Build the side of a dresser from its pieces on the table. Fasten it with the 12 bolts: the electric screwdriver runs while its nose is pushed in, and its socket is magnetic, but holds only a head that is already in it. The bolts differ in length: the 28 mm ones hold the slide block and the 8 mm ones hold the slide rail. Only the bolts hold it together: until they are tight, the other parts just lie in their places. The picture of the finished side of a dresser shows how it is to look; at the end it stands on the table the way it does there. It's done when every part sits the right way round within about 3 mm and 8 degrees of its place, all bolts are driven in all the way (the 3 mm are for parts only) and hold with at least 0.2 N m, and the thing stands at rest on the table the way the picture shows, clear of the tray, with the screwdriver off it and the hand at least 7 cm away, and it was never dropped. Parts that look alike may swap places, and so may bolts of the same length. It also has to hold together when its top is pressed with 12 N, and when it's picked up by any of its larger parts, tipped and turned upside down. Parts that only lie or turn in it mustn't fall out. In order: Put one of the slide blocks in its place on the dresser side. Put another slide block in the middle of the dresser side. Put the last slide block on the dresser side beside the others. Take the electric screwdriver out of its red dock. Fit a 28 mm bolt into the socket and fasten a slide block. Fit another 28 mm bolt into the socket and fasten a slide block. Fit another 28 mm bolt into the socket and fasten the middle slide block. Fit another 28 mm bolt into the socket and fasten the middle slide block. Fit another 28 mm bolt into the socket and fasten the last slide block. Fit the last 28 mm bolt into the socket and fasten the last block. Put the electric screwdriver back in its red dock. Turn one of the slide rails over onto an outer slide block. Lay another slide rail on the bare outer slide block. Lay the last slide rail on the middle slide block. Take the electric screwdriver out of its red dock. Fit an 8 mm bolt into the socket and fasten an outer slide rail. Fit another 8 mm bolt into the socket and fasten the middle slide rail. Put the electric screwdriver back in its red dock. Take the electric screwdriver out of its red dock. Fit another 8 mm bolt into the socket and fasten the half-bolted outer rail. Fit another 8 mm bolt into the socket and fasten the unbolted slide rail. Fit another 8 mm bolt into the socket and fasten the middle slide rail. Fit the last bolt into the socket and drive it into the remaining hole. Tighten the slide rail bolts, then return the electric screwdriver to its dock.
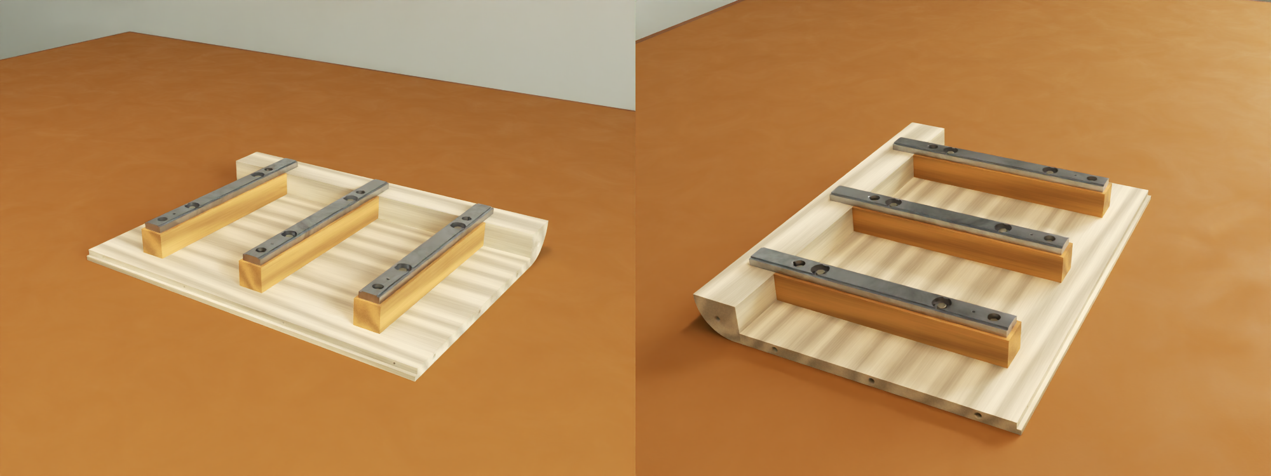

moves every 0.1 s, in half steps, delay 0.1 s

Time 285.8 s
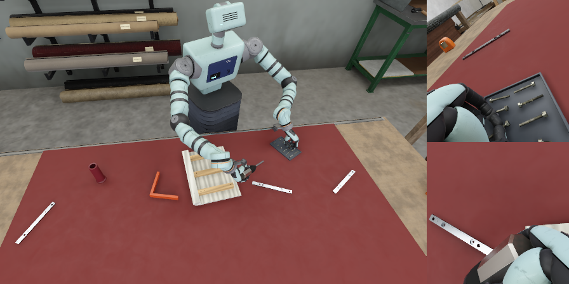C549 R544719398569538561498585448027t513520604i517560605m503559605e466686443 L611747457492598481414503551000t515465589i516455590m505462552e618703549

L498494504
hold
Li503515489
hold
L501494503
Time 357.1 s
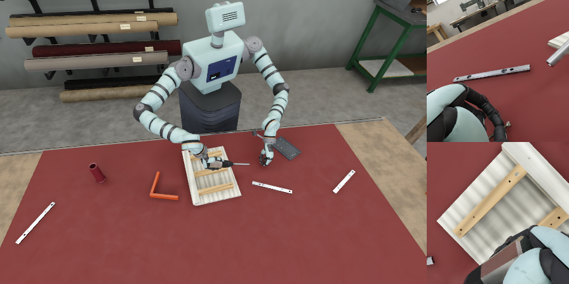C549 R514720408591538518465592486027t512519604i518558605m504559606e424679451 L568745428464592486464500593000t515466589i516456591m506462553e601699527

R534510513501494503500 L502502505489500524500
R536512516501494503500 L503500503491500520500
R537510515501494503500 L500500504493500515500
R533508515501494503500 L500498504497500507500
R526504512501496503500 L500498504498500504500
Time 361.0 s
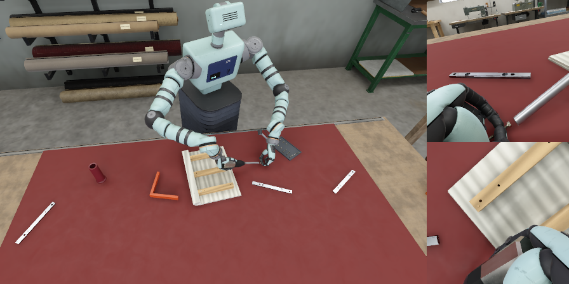C549 R529728414588540526463592485027t512519604i518558605m504559606e436685447 L568746429447582479464501593000t515466590i516456591m506462553e603704532

hold
hold
hold
Rt503520494
hold
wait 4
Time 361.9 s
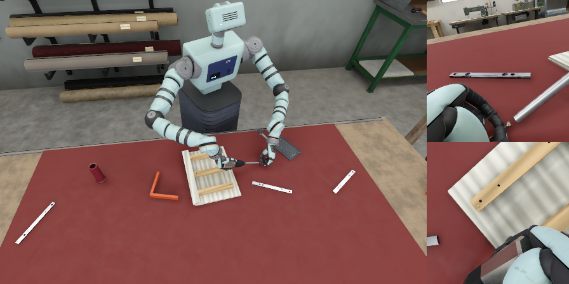C549 R529728414588540526463592485027t513519604i518558605m504559606e436685447 L568746429447582479464501593000t515466590i516456591m506462553e603704532

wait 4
R501496503
R503496503t501519494
R505496504
R506496505
R506498505t502519495
R506498505
R505498504
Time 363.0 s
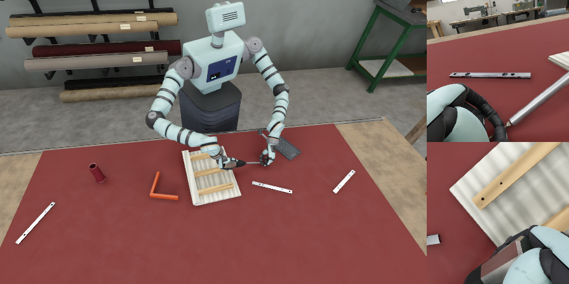C549 R531728415588540526463592485027t513519604i518558605m504559606e437686447 L568746429447582479464501593000t515466590i516456591m506462553e603704532

R504498506
R506498507
R506498505
R508498506i499485495
R508498506 L497496503500500500500
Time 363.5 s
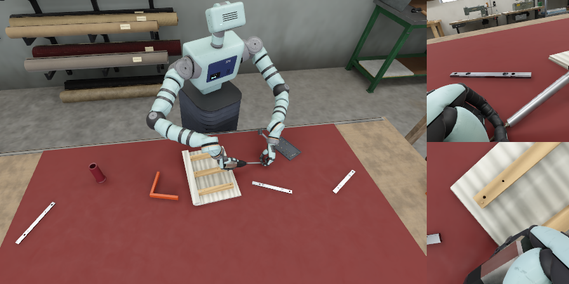C549 R532729415588540526463592485027t513519604i518558605m504558605e438686446 L568746429447582479464501593000t515466590i516456591m506462553e603704532

R508498506
R508500506
R508498506 L497494501t503489493
R508498506
R507498508t501520495
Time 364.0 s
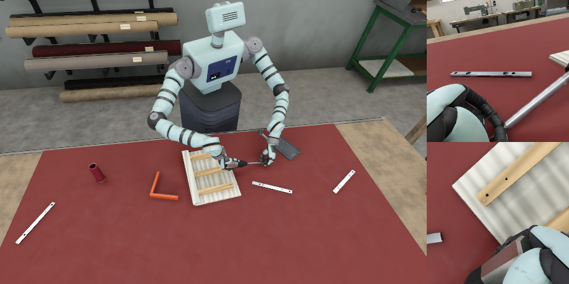C549 R533729415588540526463592485027t513519604i518558605m504558605e439687446 L568746429447582479464500593000t515466590i516456591m506462553e603704532

R507498508
R507500508
R507500508
R508500506
Rt503520495
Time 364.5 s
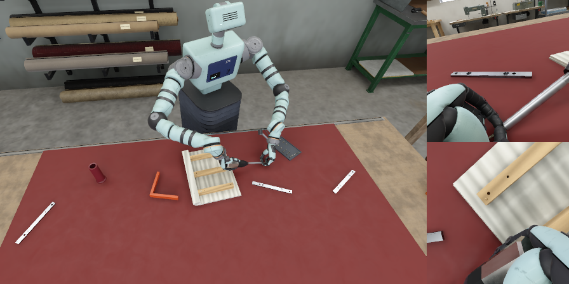C549 R534730415588540526463592485027t512518604i518558605m504558605e440687446 L568746429447582479464500593000t515466589i516456591m506462553e603704532

R506498507
R503496508
R501494507m500492497
R498494504
R499494502500500500500
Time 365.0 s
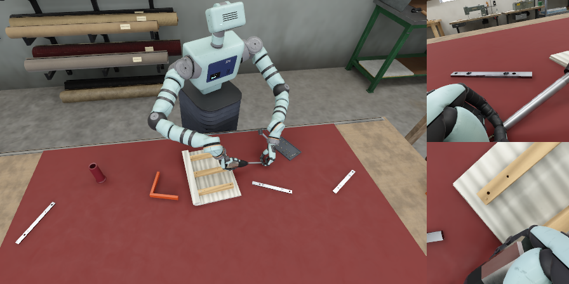C549 R533729415588540525463592485027t512518604i518558605m504558605e439687446 L568746429447582479464500593000t515466589i516456591m506462553e603704532

R498494504
R498494504
hold
hold
hold
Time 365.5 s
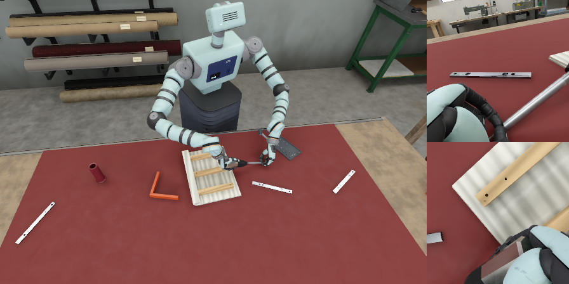C549 R533729415588540525463592485027t512519604i518558605m504558605e439687446 L568746429447582479464500593000t515466589i516456591m506462553e603704532

hold
Lt503490494
L498498504t501495497i501505497
Lt500501500i500500501
Ri499485496 Li500499500
Lt500502500i500498500
Lt500503500i500497500
Lt500504500i499496500
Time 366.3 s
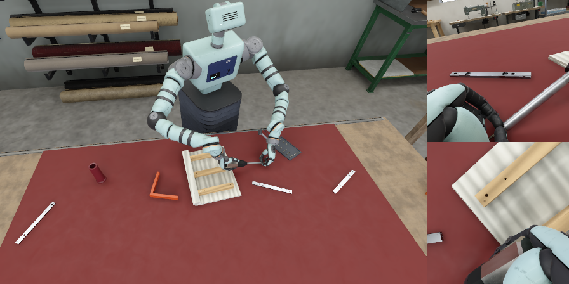C549 R533729415588540525463592485027t513519604i518558605m504559605e439687446 L568746429447582479464500593000t515467589i516455591m506462553e603704532

Li499496500
Lt500501500
Lt500501500i500498500m500501504
Lt500501501m500500505
Lm500500505
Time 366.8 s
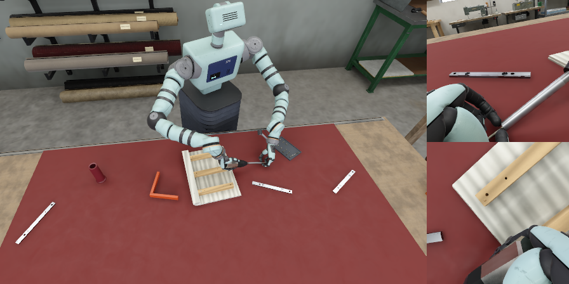C549 R533729415588540525463592485027t513519604i518558605m504559605e439687446 L568746429447582479464500593002t514471589i515450591m506463554e603704532

Lm500500505
Lm500501504
Lm500500503
R495492502
R489490500
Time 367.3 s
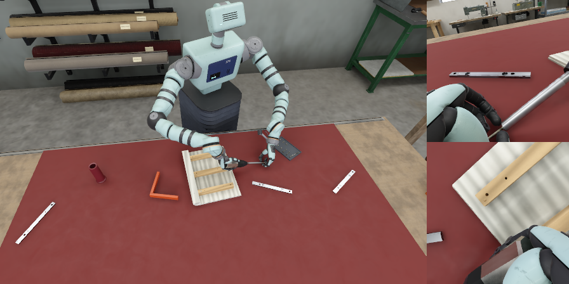C549 R533729415588540525463592485027t513519604i517558605m504559605e439687446 L568746429447582479464500593003t514472590i515449591m506464561e603704532

R484486497
R479484497
R477486496
R480488495
R485490495
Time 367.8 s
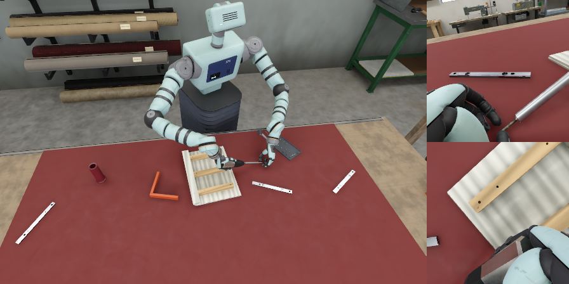C549 R528727414588540525463592485027t513519604i517558605m504559605e435685447 L568746429447582479464500593003t514472590i515449591m506463562e603704532

R488492497
R494492499
hold
hold
hold
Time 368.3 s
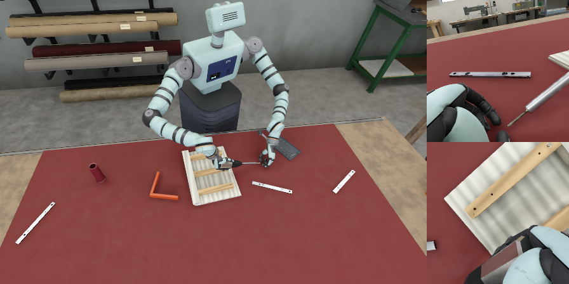C549 R526726412588540525463592485027t513519604i517558605m504559605e434684447 L568746429447582479464500593003t514472590i515449591m506463562e603704532

hold
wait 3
Rt501519494
hold
hold
hold
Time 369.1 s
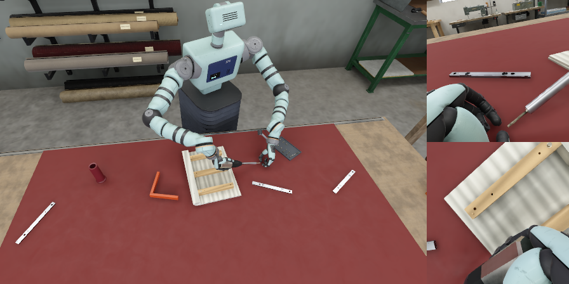C549 R526726413588540525463592485027t513519604i517558605m504559605e434684447 L568746429447582479464500593003t514472590i515449591m506463562e603704532

hold
hold
hold
hold
hold
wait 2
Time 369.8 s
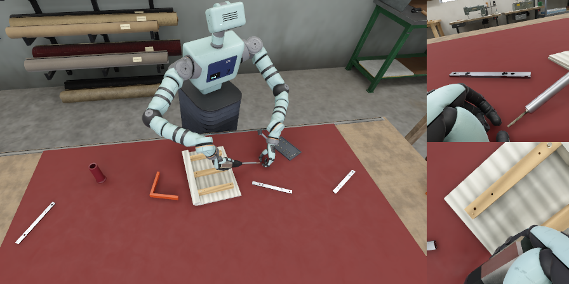C549 R526726413588540525463592485027t512519604i517558605m504559605e434684447 L568746429447582479464500593003t514472590i515449591m506463562e603704532

hold
hold
hold
hold
hold
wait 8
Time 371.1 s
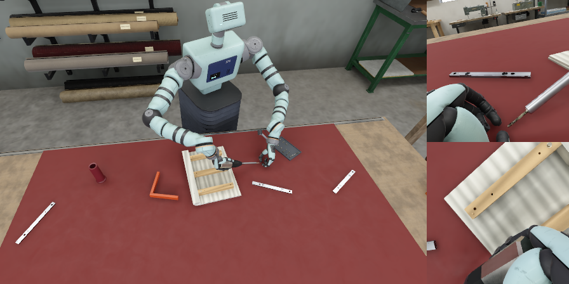C549 R526726413588540525463592485027t512519604i517558605m504559605e434684447 L568746429447582479464500593003t514472590i515449591m506463562e603704532

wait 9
R498494504 L498494504
R493488501 L498488504i500500501
R486480498 L500480504e507486494
R482466492499496502500 L500470504502500496500
R481448485498492504500 L498462504505500489500
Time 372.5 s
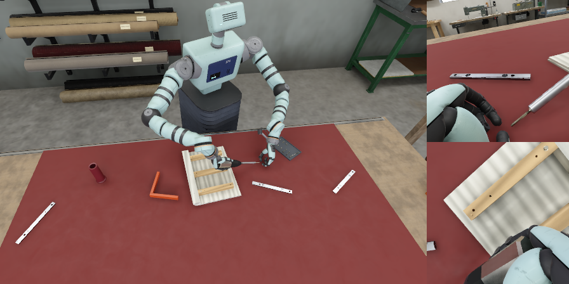C549 R524725412588540525463592485027t512519604i517558605m504559605e433683447 L568744429447582479464500593003t514472590i515449592m506463562e604703532

R488432477497484507500 L497460501508500482500
R497422472493476510500 L497460501510500474500
R507426470492472512500t502519495 L497460501512500468500
R514436469492470512500 L496460500513500466500
R517450472490468513500 L494458499515500467500
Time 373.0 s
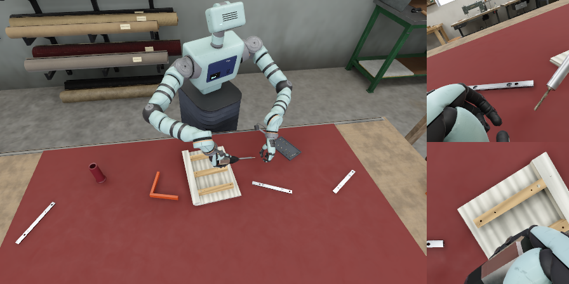C549 R521709405579548538459588475027t512519604i517558605m504559605e439673443 L568735429465592486464500593003t514472590i515449592m506463562e604695526

R518464475488468512500 L496456500515500467500
R519472478488468512500 L497458501512500468500
R518476480488468512500 L497462503511500470500
R519476482486468511500 L498472505508500477500
R518476484485468509500 L496480505506500487500
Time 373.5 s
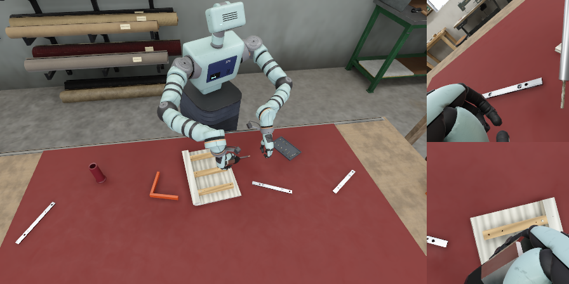C549 R525700398558560555460580454027t512519604i517558605m504559605e457666439 L568726428494600497463500593003t514472590i515449592m506463562e599684517

R519474487485468509500 L498488504503500493500
R520476489485468509500
R520478494483468508500
R519478497482468505500
R518480499482468505500
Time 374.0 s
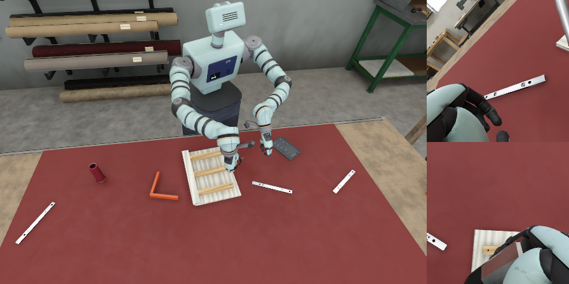C549 R529696393535572560472569434027t512519604i517558605m504559605e472661439 L567723428501600500464500593003t514472590i515449592m506463562e598682516

R515482500482468505500
R515480500483468503500
R513478499484468502500
R513478501484468502500
R509480504482468501500
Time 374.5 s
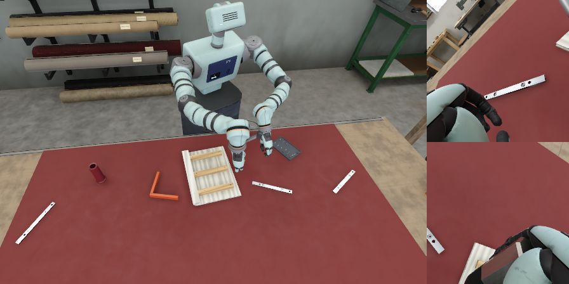C549 R533692391514582556493557418027t512519604i517558605m504559605e478658440 L567723428501600500464500593003t514472590i515449592m506463562e597682516

R506482507483468499500
R504482506484468497500
R504482506484468497500
R503482508486468496500
R500482511486468496500
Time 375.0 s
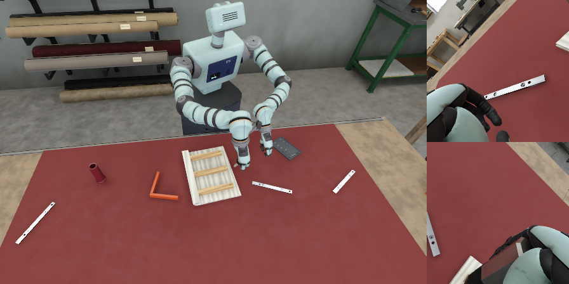C549 R535688391499590543520543412027t512519604i517558605m504559605e475659440 L567723428501600500464500593003t514472590i515449592m506463562e597682516

R498482510485468493500
R496486509485468493500
R496488509486470492500
R494490508486468492500
R492488507486468492500e480524500
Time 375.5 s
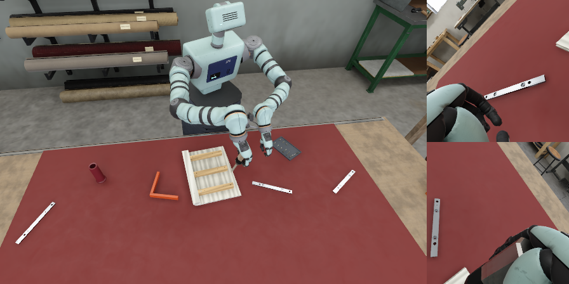C549 R534686392493595529548529417027t512519604i517558605m504559605e468662439 L567723428501600500464500593003t514472590i515449592m506463562e598682516

R490486507487468490500
R489488506490468489500
R487488505490468489500
R483490503490468489500
R482492501491470487500i500486496
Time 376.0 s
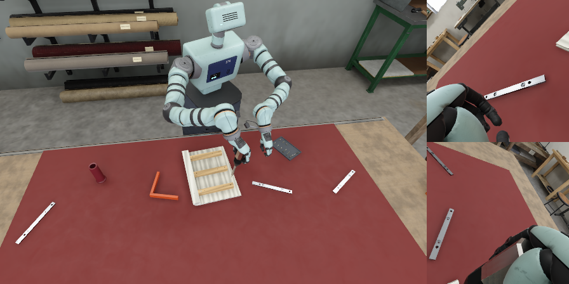C549 R531684392496599515574513434027t512519604i517558605m504558605e460668439 L567723428501600500464500593003t514472590i515449592m506463562e598682516

R484496502492470488500
R486502502494474489500
R488508501495482491500
R493512501497490497500
R497512501
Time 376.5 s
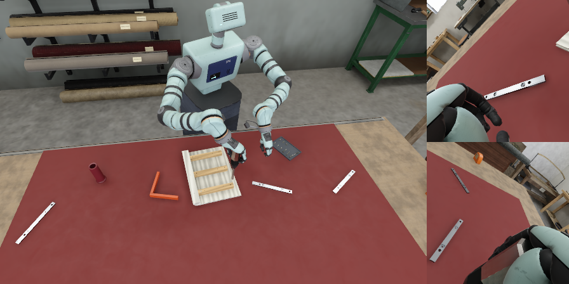C549 R527686391503600508589500454027t512519604i518557605m504558605e454673440 L567723428501600500464500593003t514472590i515449592m506463562e598682516

hold
R500496504500500500500
hold
R500494504
hold
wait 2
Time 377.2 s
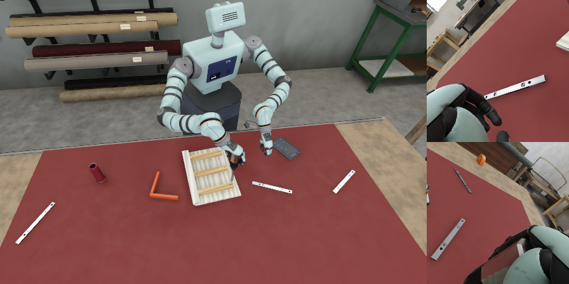C549 R527688391504600507589500455027t512519604i518557605m504558605e454675440 L567723428501600500464500593003t514472590i515449592m506463562e598682516

hold
hold
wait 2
Rt503520495
hold
hold
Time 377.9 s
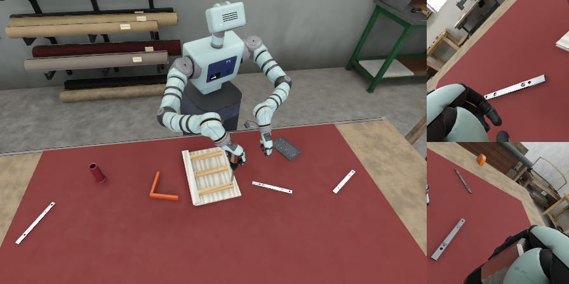C549 R527688391504600507589500455027t512518604i518557605m504558605e454675440 L567723428501600500464500593003t514472590i515449592m506463562e598682516

Rt502520494m500493498
hold
hold
hold
hold
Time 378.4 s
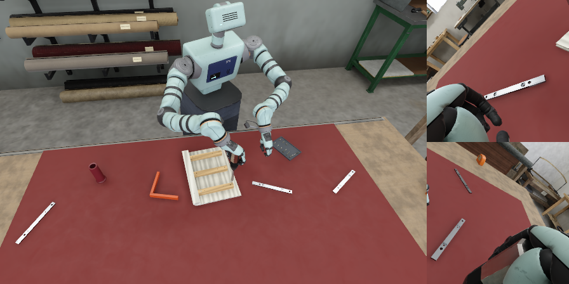C549 R527688391504600507589500455027t513519604i518557605m503558605e454675440 L567723428501600500464500593003t514472590i515449592m506463562e598682516

hold
hold
hold
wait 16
Rt501520494
hold
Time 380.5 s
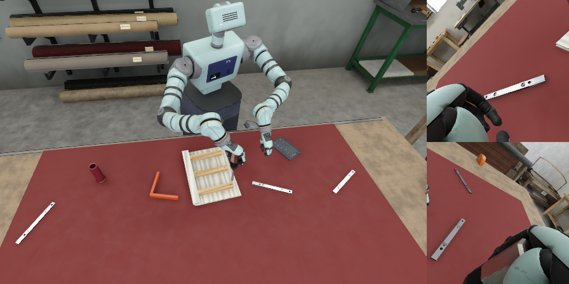C549 R527688391504600507589500455027t513519604i518557605m503558606e454675440 L567723428501600500464500593003t514472590i515449592m506463562e598682516

hold
Rm500492497
hold
R500494504
R499496506
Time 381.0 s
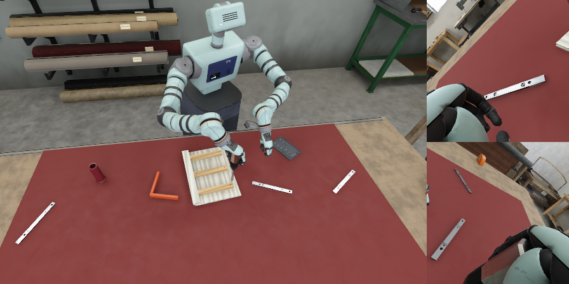C549 R527688391504600507589500455027t512519604i518557605m503558605e454675440 L567723428501600500464500593003t514472590i515449592m506463562e598682516

R497500507
R496504509
R497506507
R499502506
R500500504
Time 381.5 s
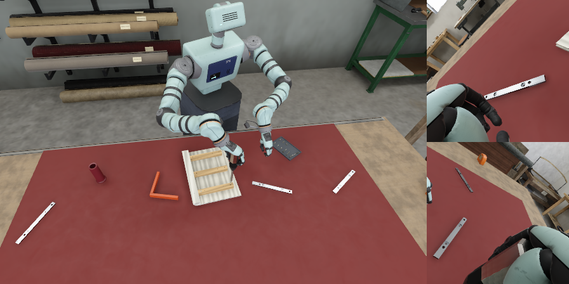C549 R526690392504600507589500455027t512519604i518557605m503558605e452676441 L567723428501600500464500593003t514472590i515449592m506463562e598682516

R501500503
hold
R499496502
hold
R500494504
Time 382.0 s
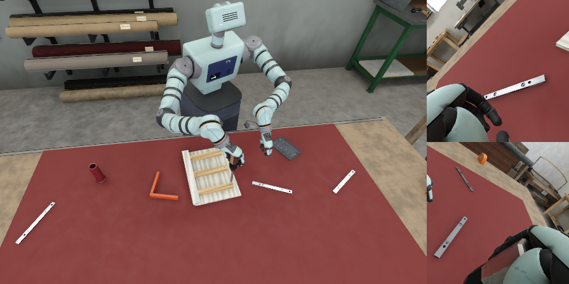C549 R526691391504600508589500455027t512519604i518557605m503558605e452677441 L567723428501600500464500593003t514472590i515449592m506463562e598682516

hold
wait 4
R498494504m501492497
hold
R502496505
hold
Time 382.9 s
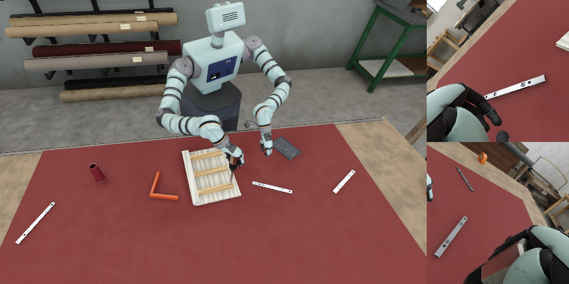C549 R526692391504600507589500455027t512519604i518557605m503558605e452677441 L567723428501600500464500593003t514472590i515449592m506463562e598682516

R501498507
R499498506
R500498504
R500500504
R498504504
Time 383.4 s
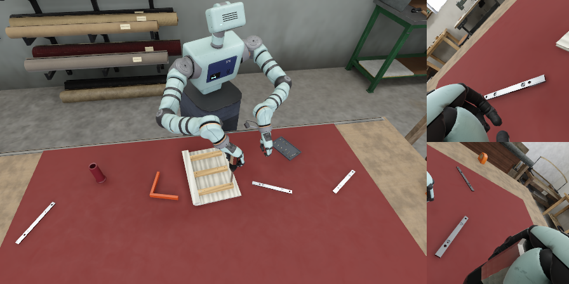C549 R527692392504600507589500455027t512519604i518557605m503558605e452678441 L567723428501600500464500593003t514472590i515449592m506463562e598682516

R501494503
R501492503
hold
hold
hold
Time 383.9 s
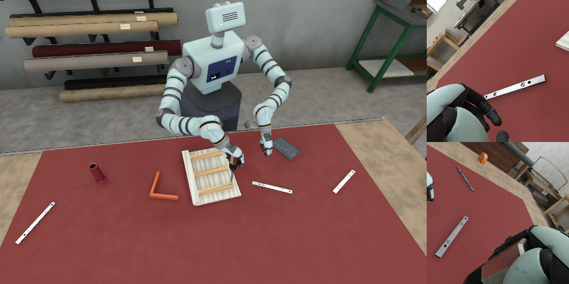C549 R527693392504600508589500455027t512519604i518557605m503558605e452678441 L567724428501600500464500593003t514472590i515449592m506463562e598682516

Rt502520494
hold
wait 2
R499492502
R499490502
R499488502
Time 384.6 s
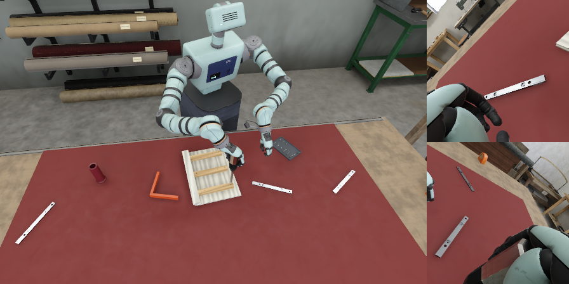C549 R526692392504600507589500455027t512519604i518557605m503558605e452678441 L567723428501600500464500593003t514472590i515449592m506463562e598682516

R498486504
hold
hold
hold
Rt503520494
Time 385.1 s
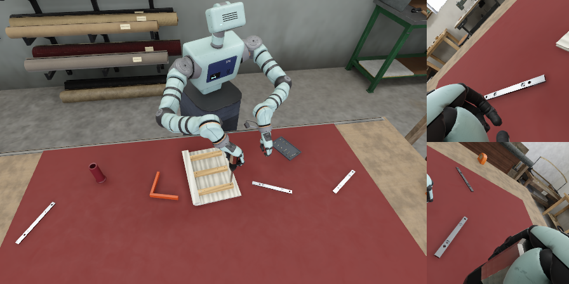C549 R526691392504600507589500455027t512519604i518557605m503558605e452677441 L567723428501600500464500593003t514472590i515449592m506463562e598682516

hold
hold
hold
hold
R501496503t501520494
R501498503
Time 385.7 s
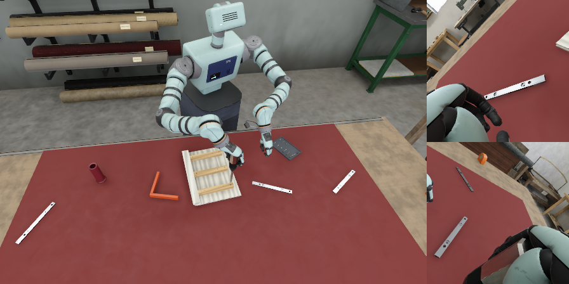C549 R526691392504600507589500455027t514519604i518557605m503558605e452677441 L567723428501600500464500593003t514472590i515449592m506463562e598682516

hold
R500496504
R500496504
R500498504
R500498504
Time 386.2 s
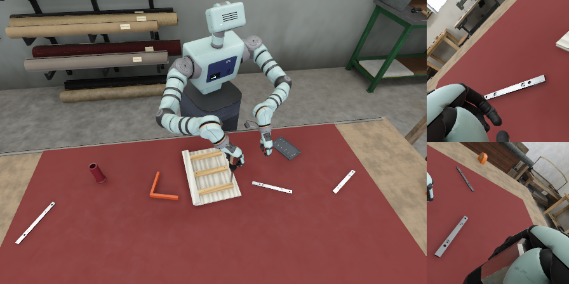C549 R526692392504600507589500455027t513519604i518557605m503558605e452677441 L567723428501600500464500593003t514472590i515449592m506463562e598682516

R500500504
R500500504
R500502504
R500504504
R500504504
